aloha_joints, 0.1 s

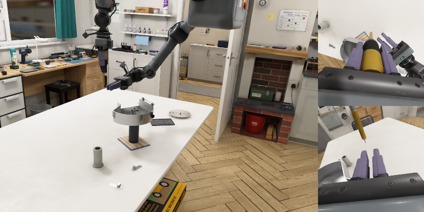R joints 52 21 -120 49 38 37 -98, 538 -11 263, 24 95 -19, 96 -26 -9, 13. L joints 93 8 -110 72 -71 9 -9, 542 39 405, 0 -1 -100, 27 -96 1, 36. Torso joints 689. Base. Camera -260 1127 652, 38 -86 -33, -91 -42 6
[1.616, 0.133, -1.928, 1.256, -1.246, 0.158, -0.159, 0.38, 0.906, 0.359, -2.087, 0.859, 0.671, 0.649, -1.702, 0.14, 0.689, 0.000, 0.000, 0.000]

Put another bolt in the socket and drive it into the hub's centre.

[1.609, 0.179, -1.901, 1.393, -1.255, 0.104, -0.077, 0.29, 1.030, 0.476, -2.175, 1.087, 0.517, 0.520, -1.589, 0.14, 0.692, 0.000, 0.000, 0.000]
